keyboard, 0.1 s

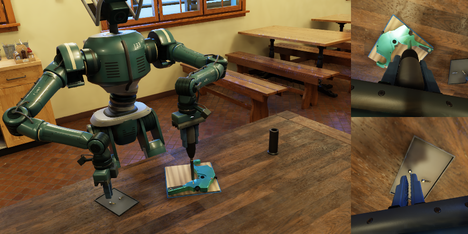R -294 689 939, 0 100 0, 6 0 100, 7. L 13 532 1002, 1 100 0, -87 0 -49, 36. Base. Camera 740, -3 39 92, 100 7 0

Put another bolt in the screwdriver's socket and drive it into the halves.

R> z2 L> f1 x35
